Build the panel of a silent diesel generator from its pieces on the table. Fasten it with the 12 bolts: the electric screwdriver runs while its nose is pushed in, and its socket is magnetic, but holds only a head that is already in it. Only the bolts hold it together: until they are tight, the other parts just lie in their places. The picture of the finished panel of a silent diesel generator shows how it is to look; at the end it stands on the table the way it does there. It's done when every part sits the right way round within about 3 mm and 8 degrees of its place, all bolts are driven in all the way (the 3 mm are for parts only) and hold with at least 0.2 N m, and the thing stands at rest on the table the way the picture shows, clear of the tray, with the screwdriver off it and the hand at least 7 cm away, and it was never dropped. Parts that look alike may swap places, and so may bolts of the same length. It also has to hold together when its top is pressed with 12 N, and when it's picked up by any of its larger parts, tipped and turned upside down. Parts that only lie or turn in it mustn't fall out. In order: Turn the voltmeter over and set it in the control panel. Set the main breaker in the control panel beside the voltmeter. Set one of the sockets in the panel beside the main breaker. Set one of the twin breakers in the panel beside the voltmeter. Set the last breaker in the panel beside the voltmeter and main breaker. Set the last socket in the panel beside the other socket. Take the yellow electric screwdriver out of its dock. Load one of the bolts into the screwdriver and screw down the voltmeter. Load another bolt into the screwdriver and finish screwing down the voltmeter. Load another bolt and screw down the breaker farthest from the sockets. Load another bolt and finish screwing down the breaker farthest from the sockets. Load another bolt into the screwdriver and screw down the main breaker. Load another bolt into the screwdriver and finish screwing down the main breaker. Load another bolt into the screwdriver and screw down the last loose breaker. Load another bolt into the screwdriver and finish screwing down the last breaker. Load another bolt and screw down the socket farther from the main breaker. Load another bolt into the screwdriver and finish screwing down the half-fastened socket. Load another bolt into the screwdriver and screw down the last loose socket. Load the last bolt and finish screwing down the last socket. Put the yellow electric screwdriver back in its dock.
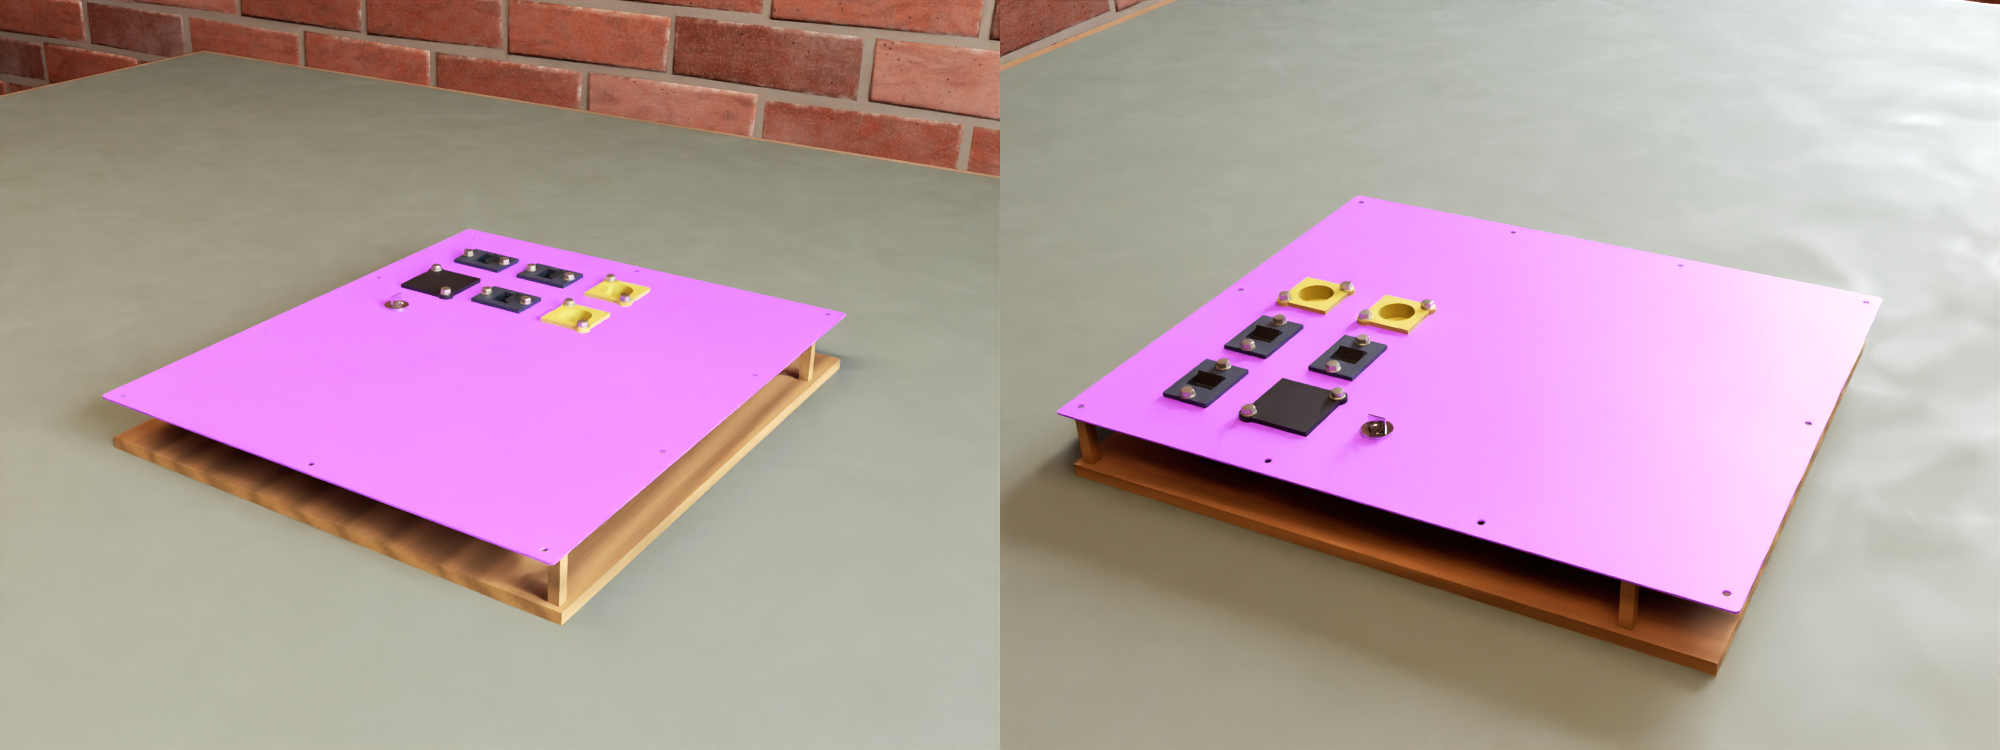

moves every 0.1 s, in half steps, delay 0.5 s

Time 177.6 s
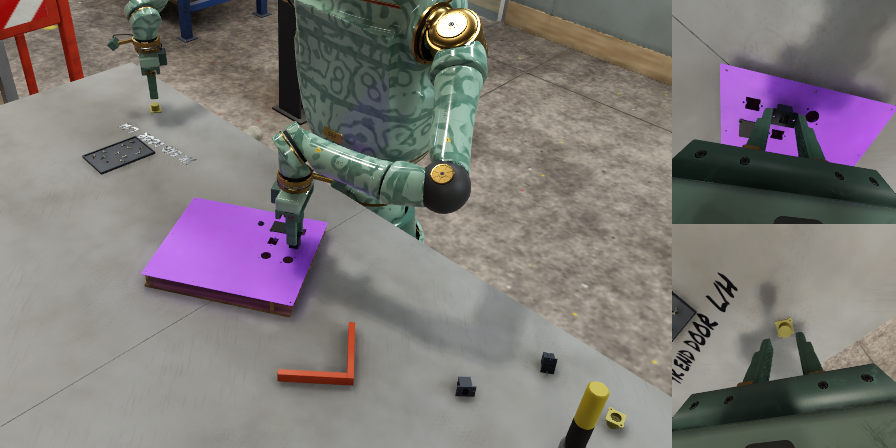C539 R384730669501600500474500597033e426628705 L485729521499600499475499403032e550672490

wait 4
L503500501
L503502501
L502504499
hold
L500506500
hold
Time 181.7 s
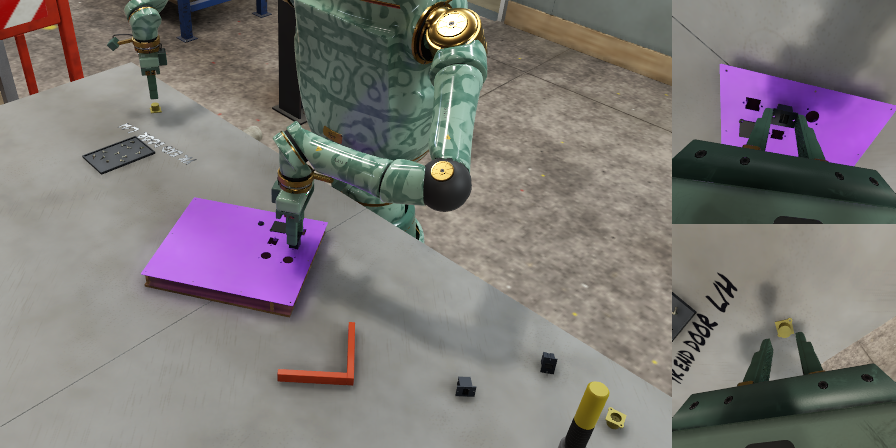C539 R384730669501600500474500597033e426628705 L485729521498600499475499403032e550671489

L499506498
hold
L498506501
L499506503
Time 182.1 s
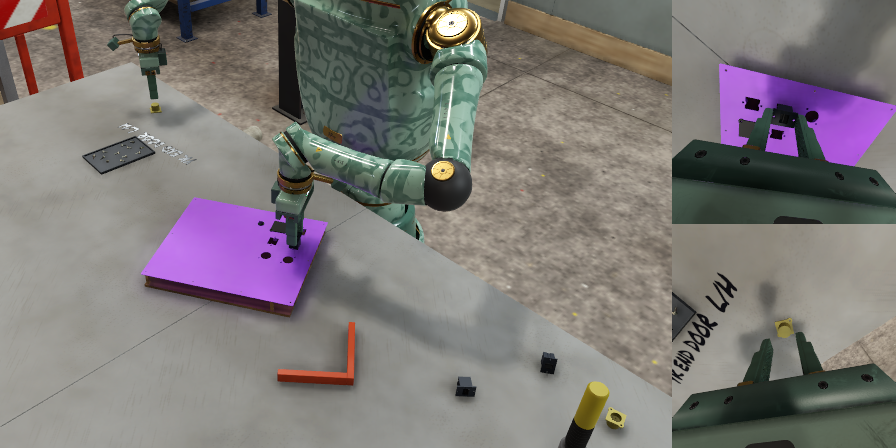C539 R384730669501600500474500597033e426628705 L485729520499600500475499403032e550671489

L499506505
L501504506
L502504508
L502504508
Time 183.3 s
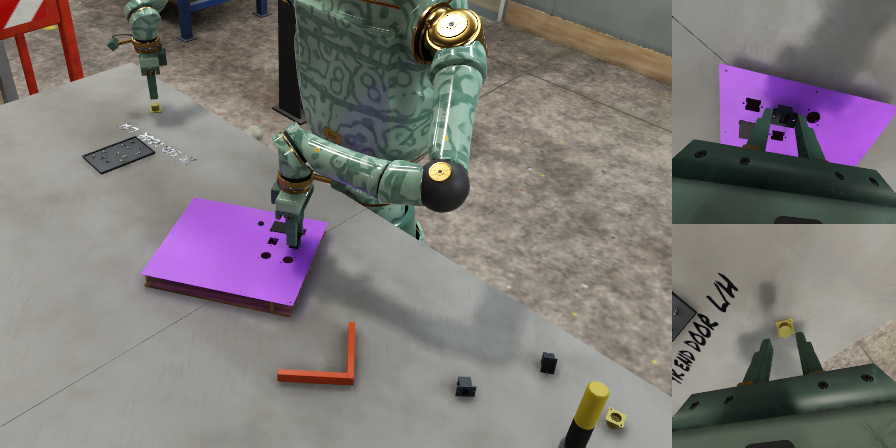C539 R384730669501600500474500597033e426628705 L485730521499600498475498403032e549671489

L500506500
L500506500
L500504500
L500504500499500503500
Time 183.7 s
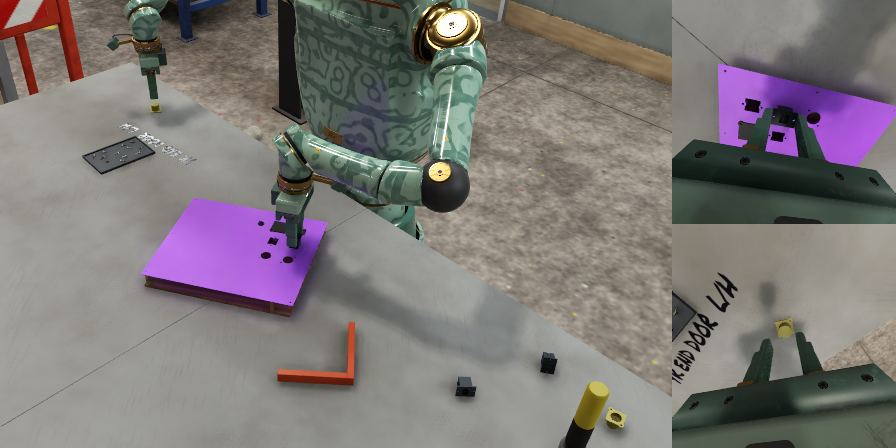C539 R384730669501600500474500597033e426628705 L485731521499600498475498403032e549671489

L500504500
L500506500
L500506500
L500506500
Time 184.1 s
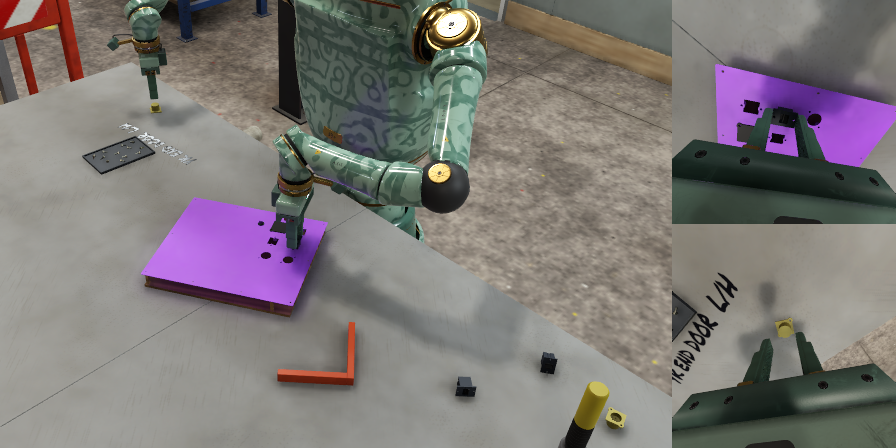C539 R384730669501600500474500597033e426628705 L485732521499600497475497403032e549672490

L502506499
L500506500
L500506500
L500506500
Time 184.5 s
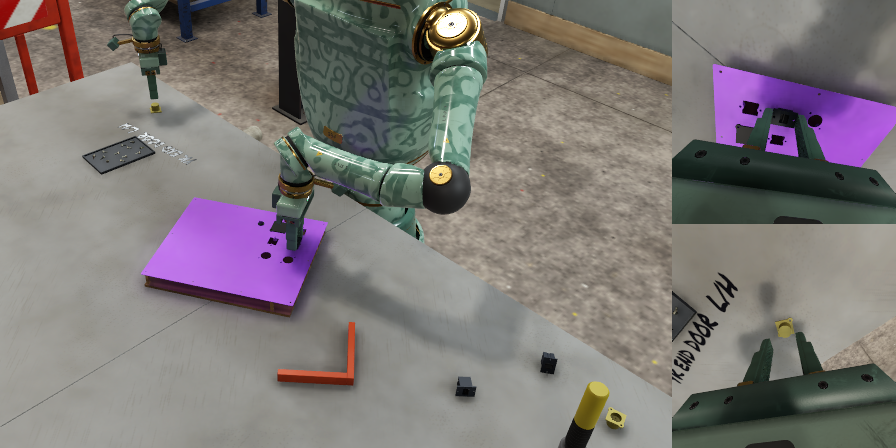C539 R384730669501600500474500597033e426628705 L484733521497600497475497403032e550673490

hold
L503508501
L503506501500500500500
hold
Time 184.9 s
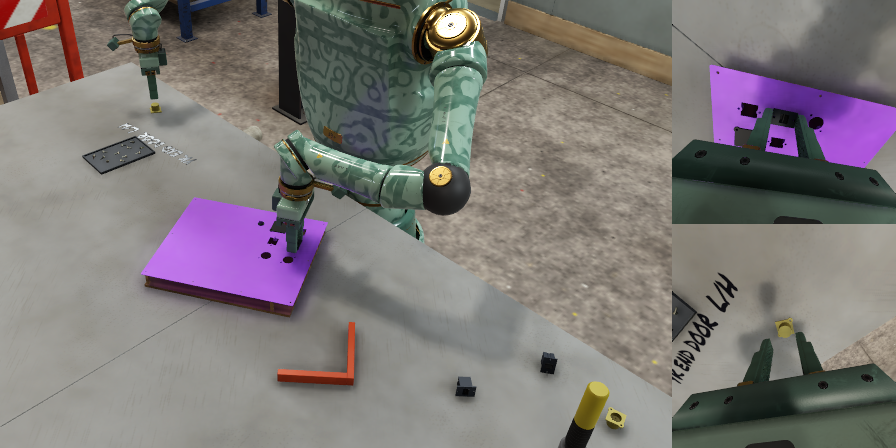C539 R384730669501600500474500597033e426628705 L484735521497600497475497403032e550674490

L503506501502500499500
hold
L500500500
hold
hold
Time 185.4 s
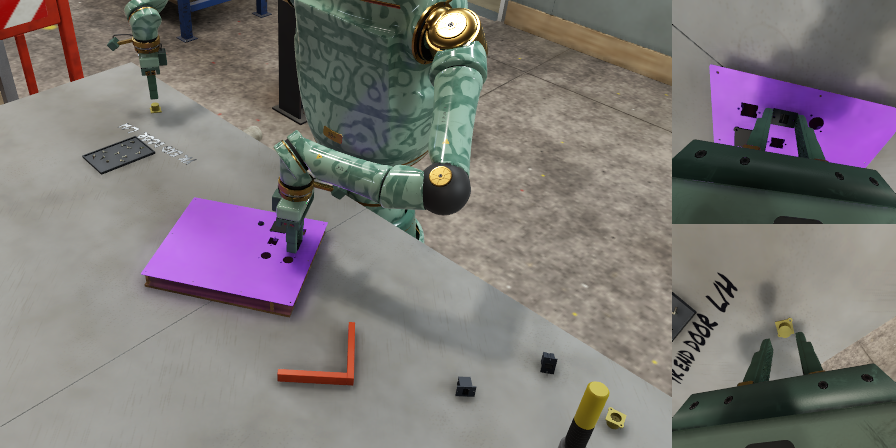C539 R384730669501600500474500597033e426628705 L484735521498600498475497403032e550674490

hold
hold
hold
hold
hold
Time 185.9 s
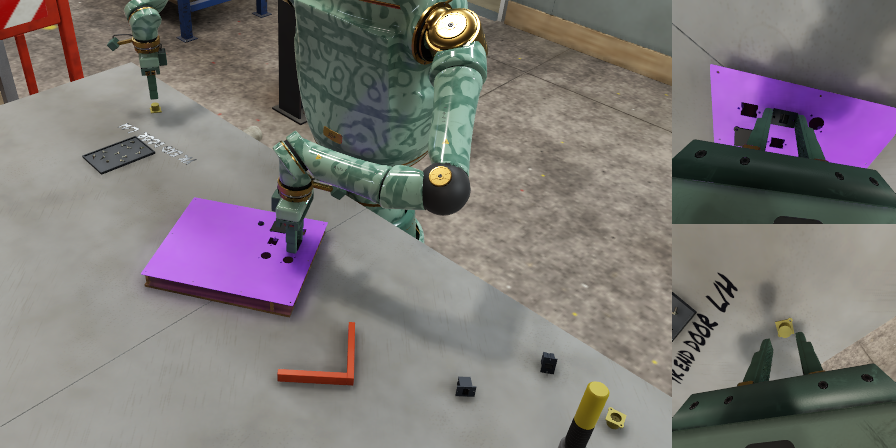C539 R384730669501600500474500597033e426628705 L484735521498600498475498403032e550674490

hold
hold
L500496500
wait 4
L500500500500500500514
L500500500500500500510
hold
L503498501
hold
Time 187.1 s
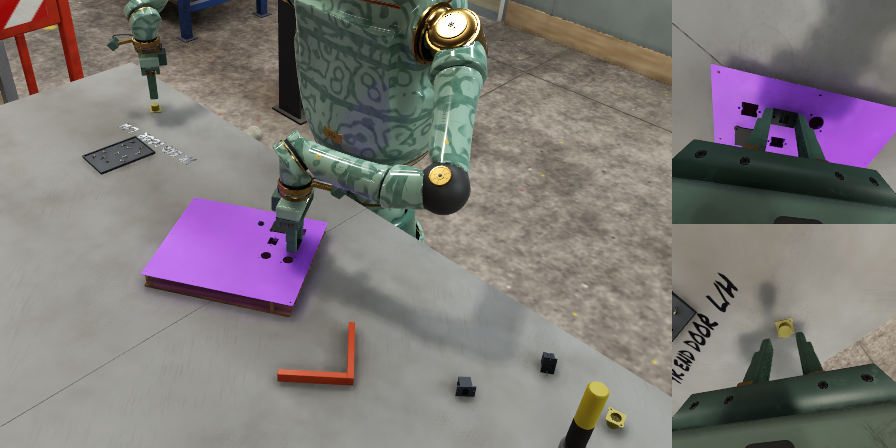C539 R384730669501600500474500597033e426628705 L484735521498600498475498403032e550673490

hold
L500500500
hold
hold
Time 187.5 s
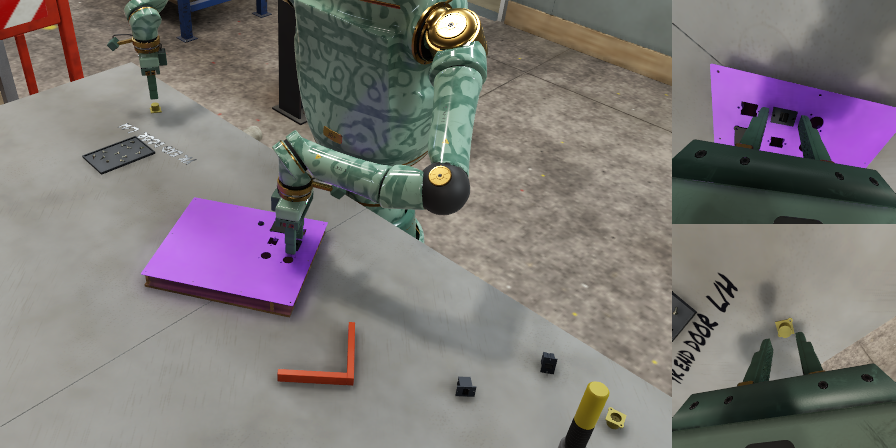C539 R384730669501600500474500597033e426628705 L484735521498600498475498403042e550674490

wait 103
R501504502 L500494500
R499512503 L500488500
R499522503 L500476500
R501532502 L501462502
R502534499 L501458502
R500528500 L500462500
R500520500 L500470500
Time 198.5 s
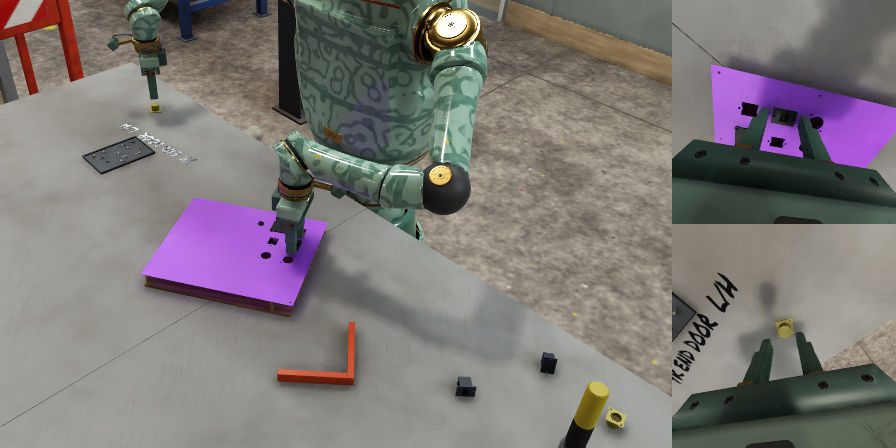C539 R384731669501600500474500597033e425628704 L485734521498600498475498403042e550673490

R500514500 L500480500
R502510499 L500490500500500500500
L500496500
hold
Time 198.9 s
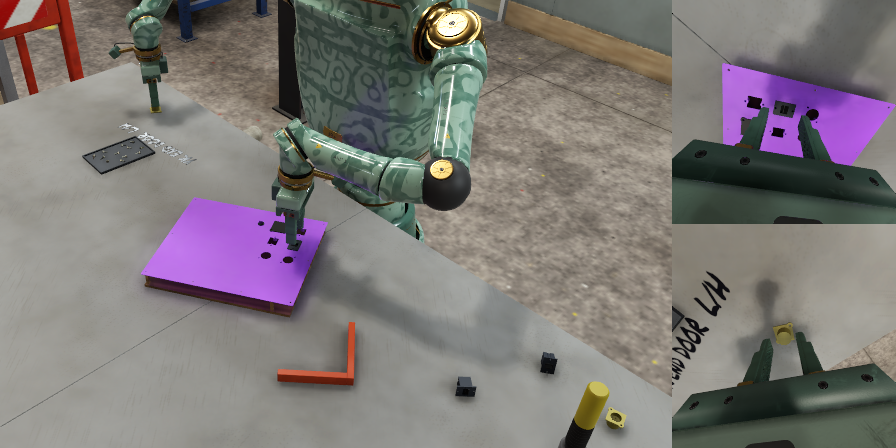C539 R384737669501600500474500597033e423632703 L485727521498600498475498403042e549669488

hold
hold
hold
hold
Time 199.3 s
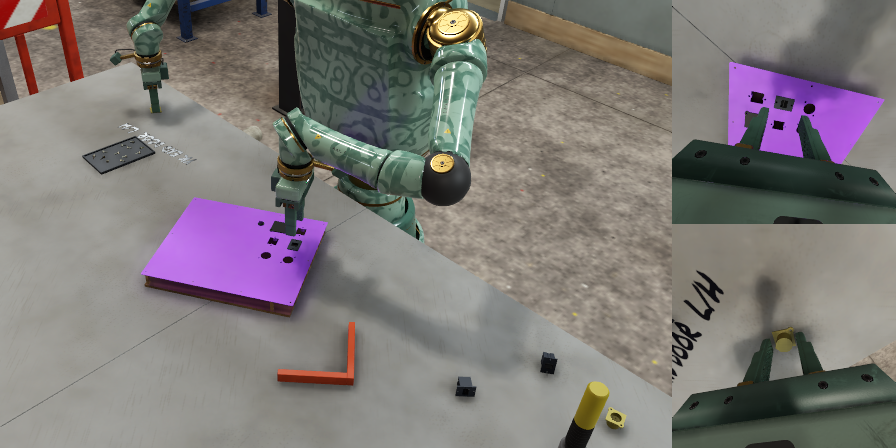C539 R384741669501600500474500597033e422634702 L484723521498600498475498403042e549666487

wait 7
R501498502500500500467
hold
hold
hold
hold
R500500500
hold
hold
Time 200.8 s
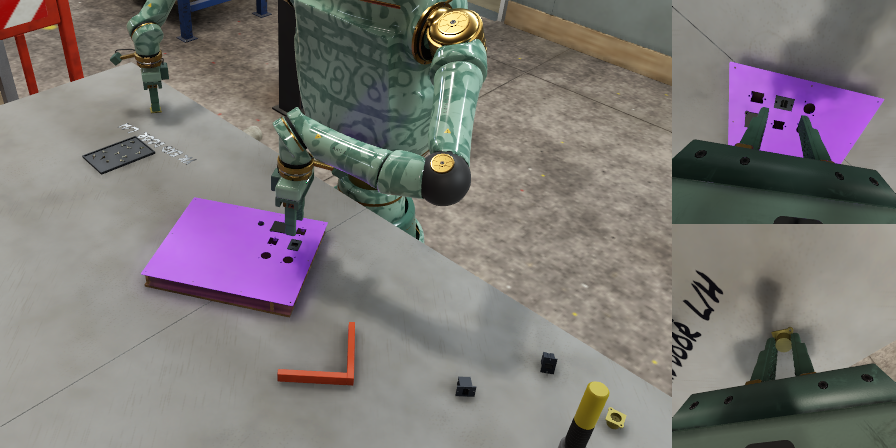C539 R384741669501600500474500597020e422634702 L484722521498600498475498403042e549666487

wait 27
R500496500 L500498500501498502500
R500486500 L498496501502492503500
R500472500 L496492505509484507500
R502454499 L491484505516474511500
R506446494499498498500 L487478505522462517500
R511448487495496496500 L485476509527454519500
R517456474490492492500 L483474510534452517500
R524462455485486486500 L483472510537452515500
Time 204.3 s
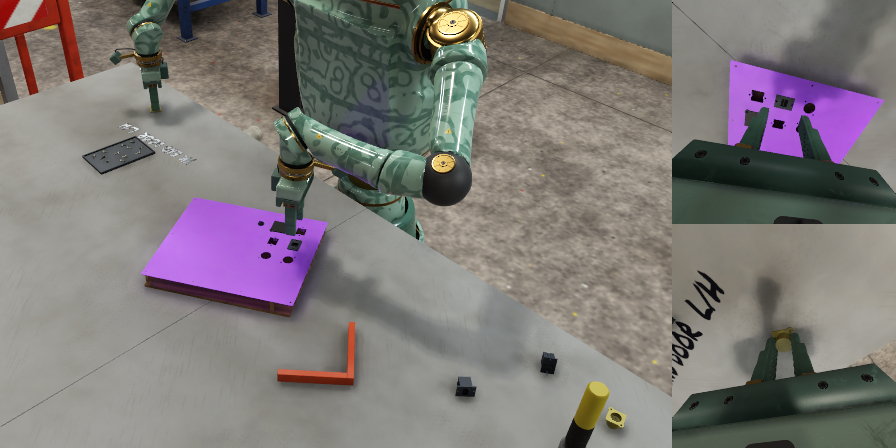C539 R384740669501600500474500597020e422633702 L484722521497600499476498403042e549666487

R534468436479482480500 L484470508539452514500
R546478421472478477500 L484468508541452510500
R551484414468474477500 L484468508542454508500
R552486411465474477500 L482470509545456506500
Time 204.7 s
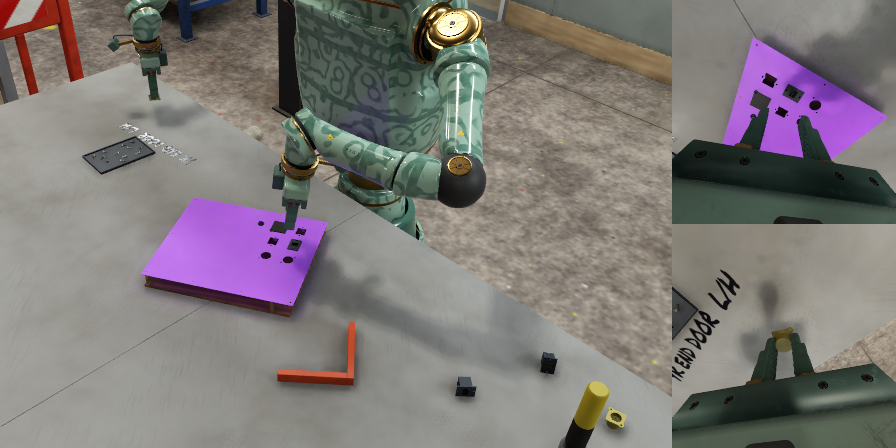C539 R384730668501600499473501596020e426627705 L482719522486599510499510401042e556667486

R552486408463474478500 L482470509547458505500
R551486406460476480500 L485468509549462504500
R551482406459476482500 L485468509552464502500
R550480408459478482500 L485466509553466499500
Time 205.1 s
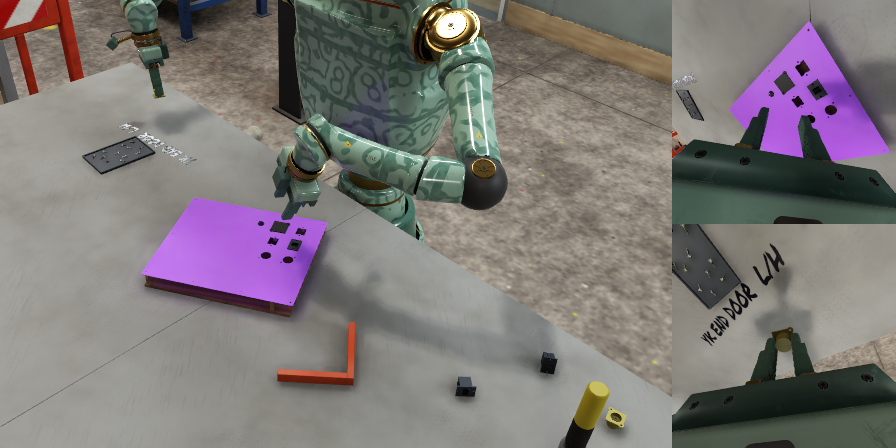C539 R392722655516598485462520590021e426627705 L478712524467589531535542416042e565668487

R548480409458480483500 L485466506554468496500
R548480409456480484500 L486466504555470495500
R551478409457482486500 L484468505554474496500
R551478409455484487500 L484472508548480495500
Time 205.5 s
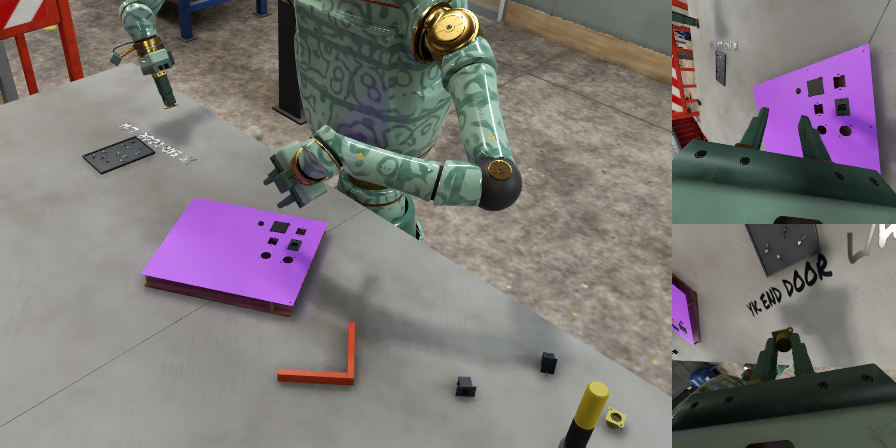C539 R402719638533589468452546575020e422632702 L475706526454577545554564446042e572669488

R550480412453486488500 L483480510539486495500
R548480413453488488500e477546458 L480490517526492496500
R548480413453490488500 L475502524513496499500
R547478414453492491500 L474510530
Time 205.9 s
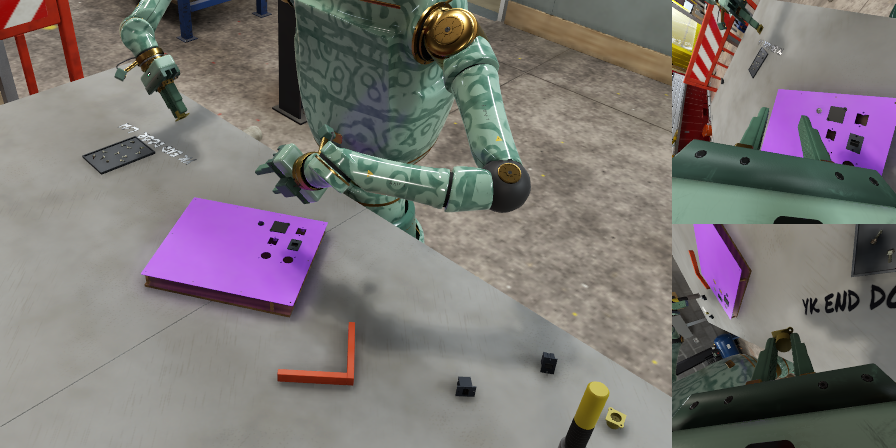C539 R413715615552567448449574544020e417640697 L471698528440554560565576496042e576671490

R548478416453494491500 L476512526502500499500
R548476413452496489500 L481508518
R548478413452498489500 L490506511
R547478414453500491500e506576436
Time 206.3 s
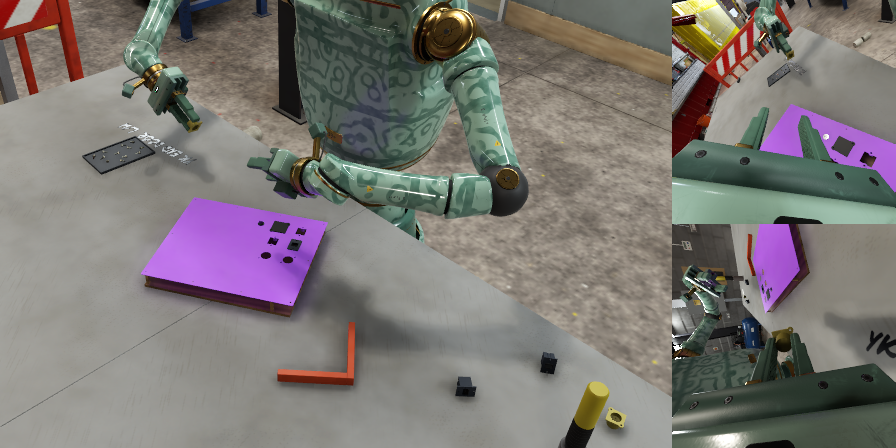C539 R424710596564542436453588511020e412650689 L467694530435538566566570526042e575675492

R545480415453504491500 L501500502
R545480415453506491500 L501498502
R543480421455506492500
R541484429465506493500
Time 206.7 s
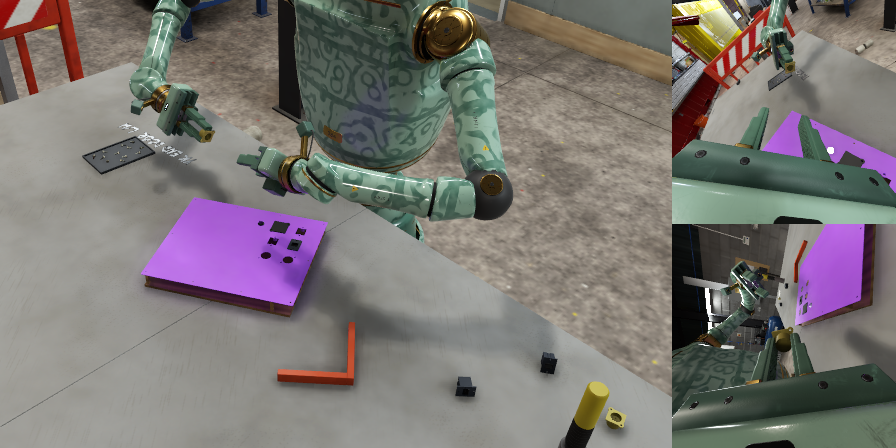C539 R434705577570513430460589476020e410664678 L462696536435536567567569528042e569678493

R537492441476506495500
R535500453487504498500
R529506466
R520506479e505506481
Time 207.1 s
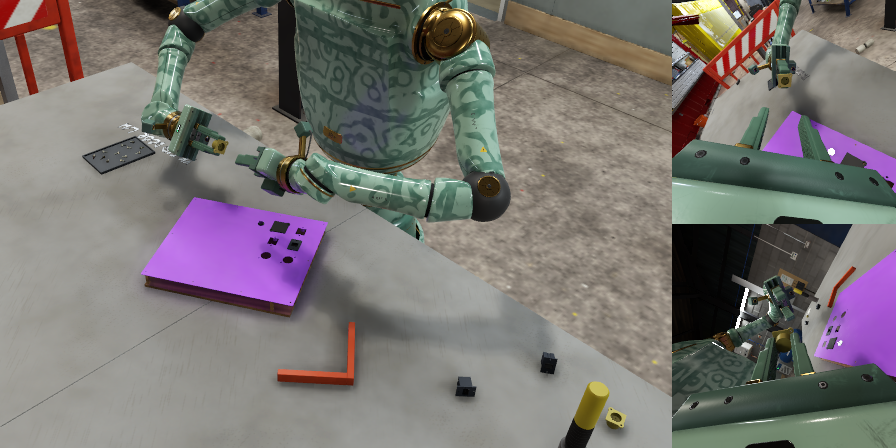C539 R444700559570483430466577446020e413681663 L461697536435536567566569528042e569679493

R513502490
R505500497500500500500
R503500501
hold
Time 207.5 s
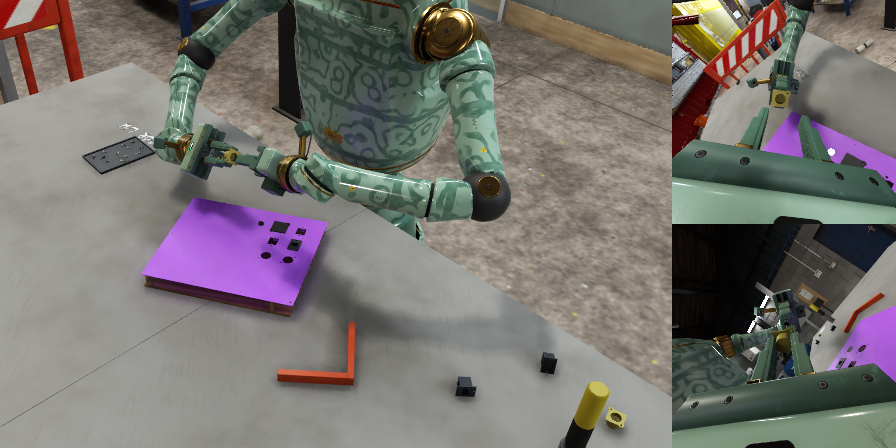C539 R452698545567466433466566433020e419692650 L461697536435536567567569528042e569679493

hold
hold
hold
hold
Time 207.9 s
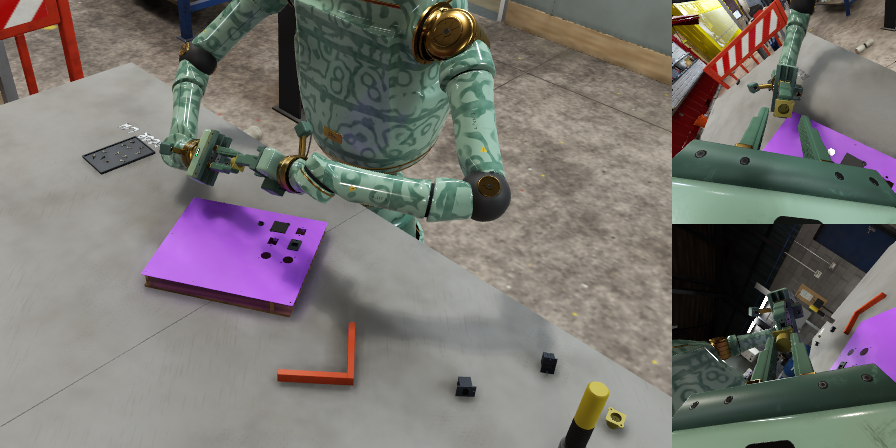C539 R455699542566466433466566433020e420693647 L461697536435536567566569528042e569679493

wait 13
L500500500501500502503
L496502505503498501500
L489504513505496501497
L485506518505494501500
L482508517504494502500
L486506515
L489506513
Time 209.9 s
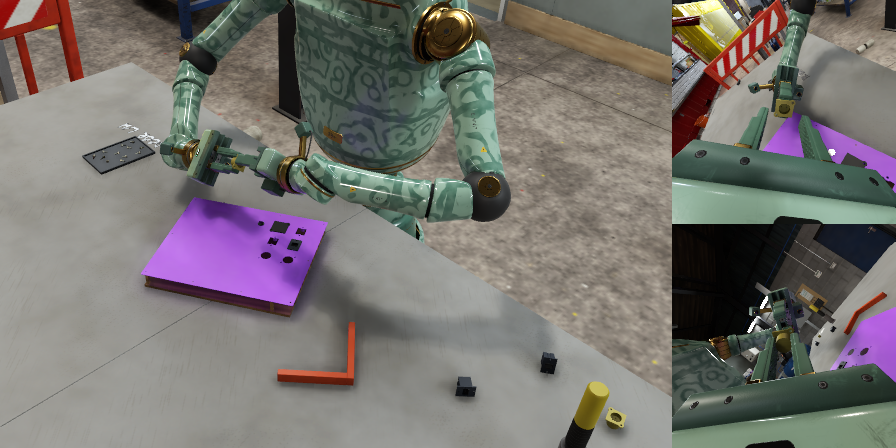C539 R455699542566466433466566433020e420693647 L461697536434536567566570528044e569679493

L492502507
hold
hold
hold
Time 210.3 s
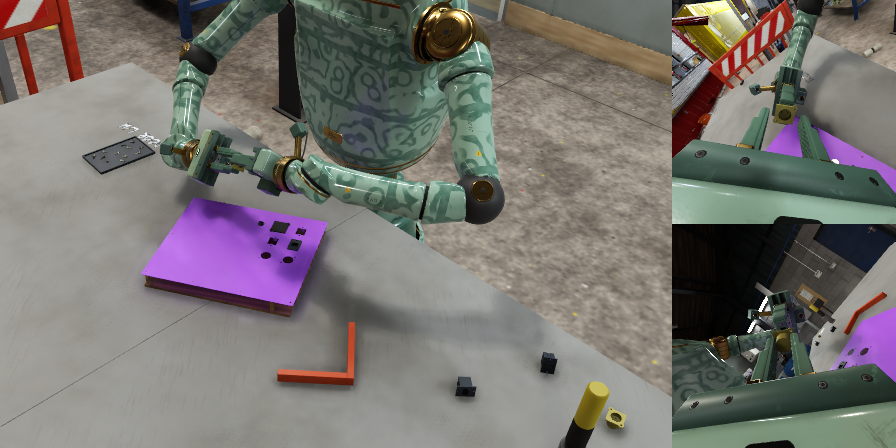C539 R455699542566466433466566433020e420693647 L458698540432532566564569533041e567682495

hold
L501500502
hold
hold
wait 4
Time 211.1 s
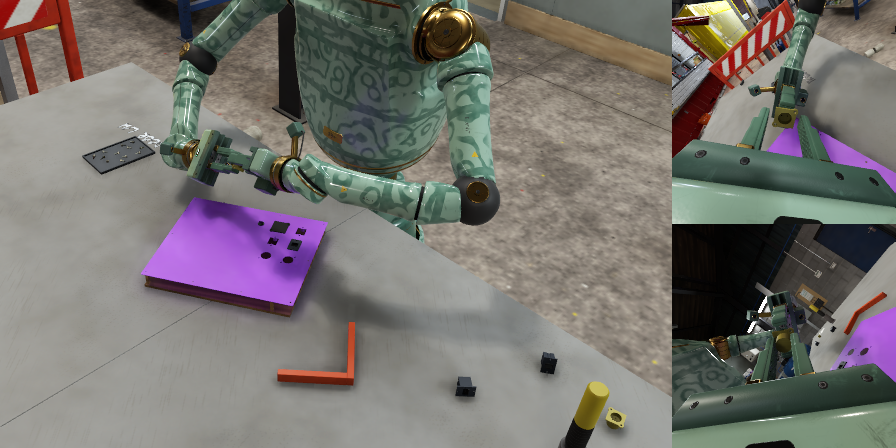C539 R455699542566466433466566433020e420693647 L456699541431532565564569533041e565683495

hold
hold
L500498500500500500460
hold
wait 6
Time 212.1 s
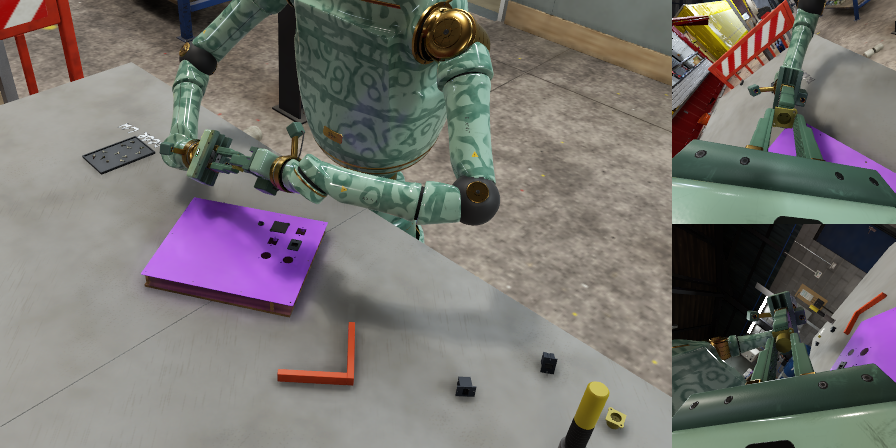C539 R455699542566466433466566433020e420693647 L456699541432532565564569533028e565683495

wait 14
R501500502500500500515
R501500502500500500514
L501500502
R500498500
R498498501
R492498507
R485498514 L503498498
R477496523 L510496494
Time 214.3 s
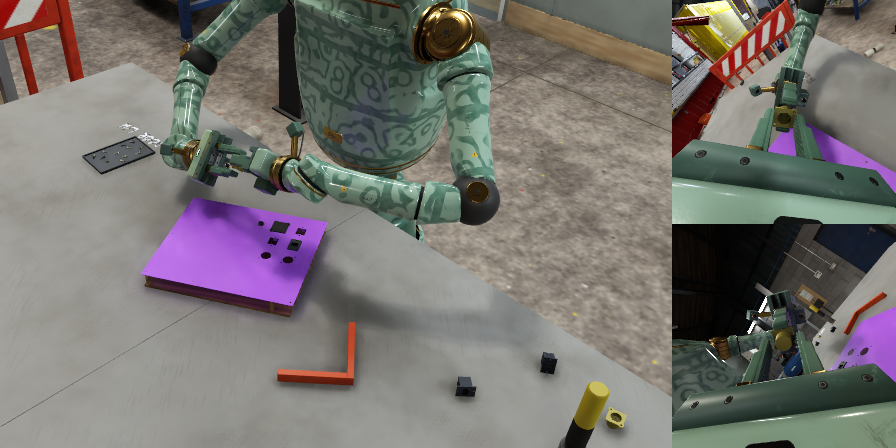C539 R455699543566466433466566433034e420693647 L456699541431532565564569533028e565683495

R472496531 L519494484499500498500
R474496530 L529494474495500496500
R479494524 L532500467486502492500
R486496515 L531518465474504483500
R489498509 L526532466464504475500
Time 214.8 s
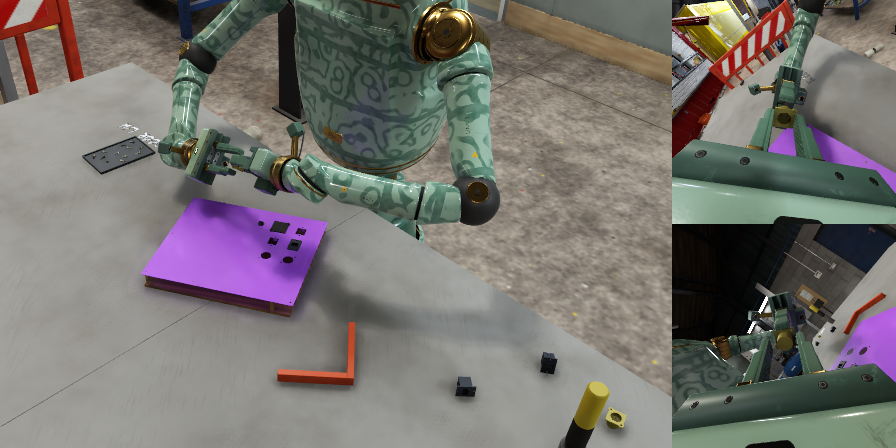C539 R453699544566466433466566433034e420692648 L457699541431532565564569533028e566683495

L526536466462506471500
L526536466459508471500
L529536466458508469500
L529534466460508468500e470462481
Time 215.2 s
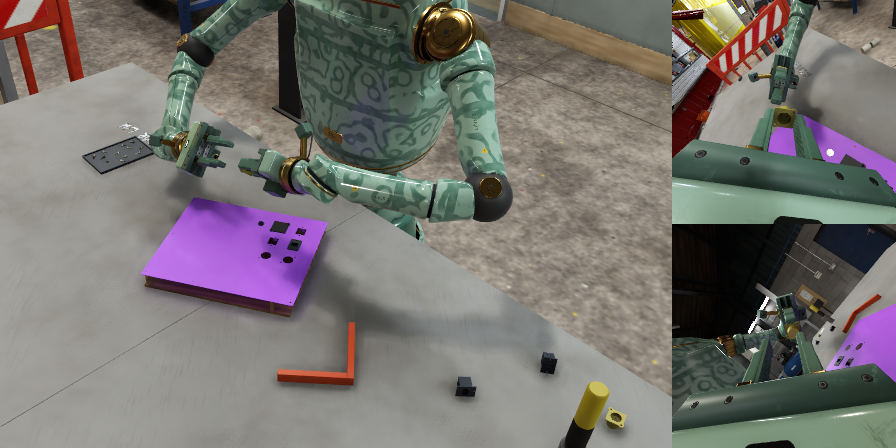C539 R448698550566466433466566433034e418690654 L462698536433538564566569529028e571679493

L529534466460508468500
L530532464460510468500
L530530464462510467500
L531530463463510466500
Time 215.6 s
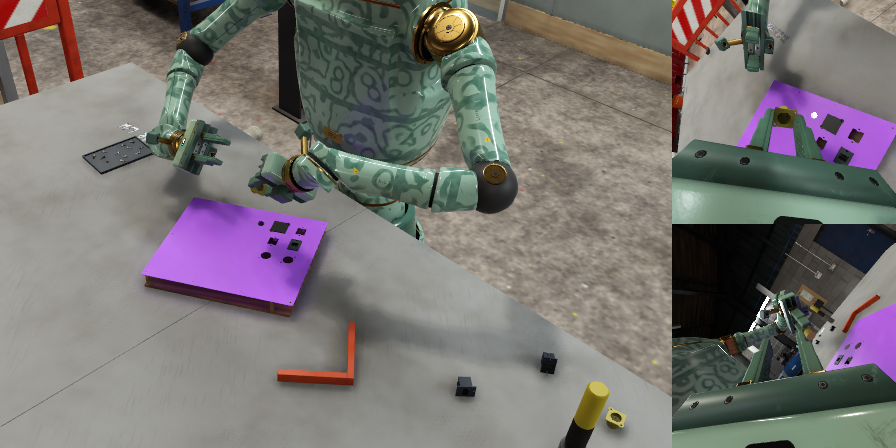C539 R446698551566466433466566433034e418689654 L468706528446566552580560508028e569670488

L532530464464512468500
L530528468468512470500
L522526475473508474500
L513528483482506481500
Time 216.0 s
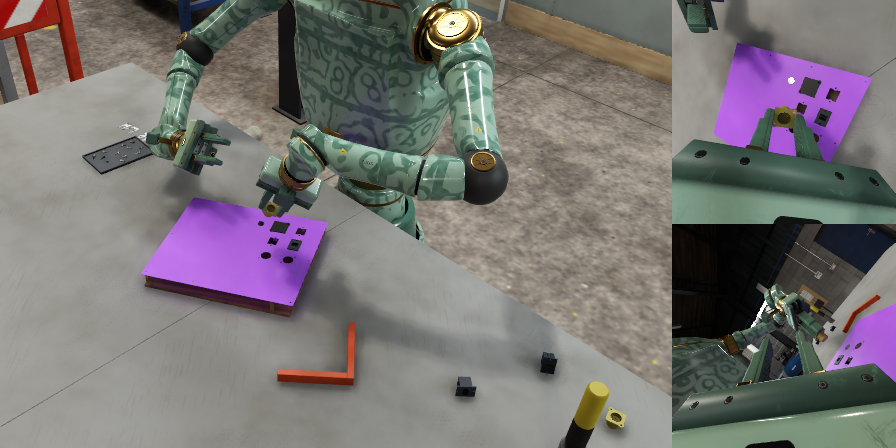C539 R446698551566466433466566433034e418690654 L474713520467589531591539487028e562663485

L508534493491504489500
L504534500497502495500
L503526501
L501516502
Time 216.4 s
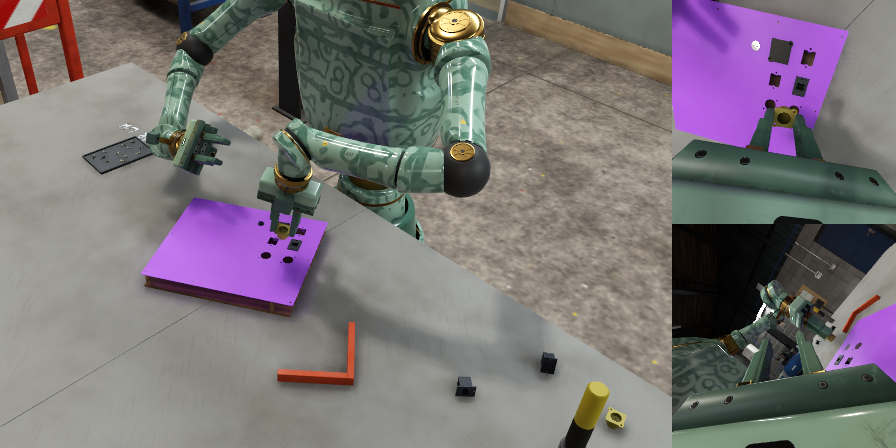C539 R446698551566466433466566433034e418690654 L481719512491599508596511473028e554659484

hold
hold
L501500502
hold
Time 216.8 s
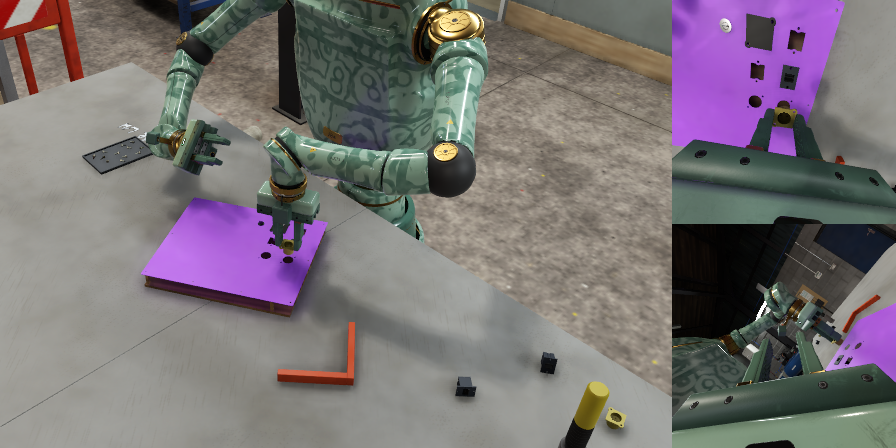C539 R446698551566466433466566433034e418690654 L483726510501600499595499470028e549660485

hold
hold
hold
hold
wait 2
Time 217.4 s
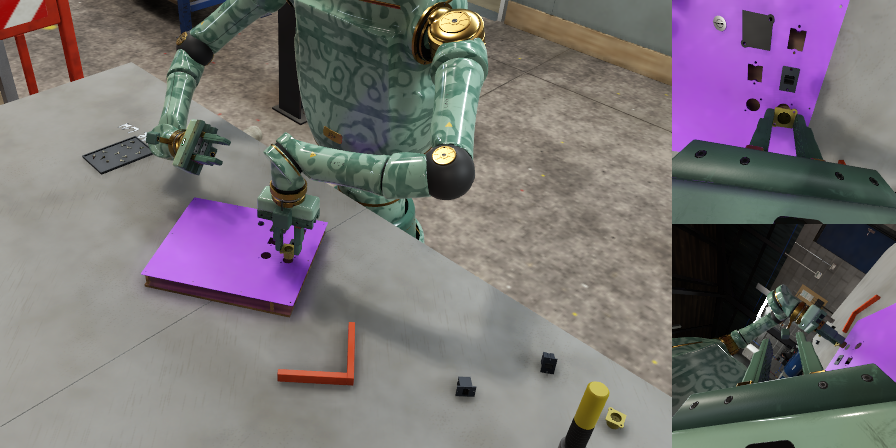C539 R446698551566466433466566433034e418690654 L483729510501600499595499470028e549662485

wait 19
L500502500
L500506500
L501510502499500498500
L500512504
L499512503
L500510500
L500500500
hold
L502500499
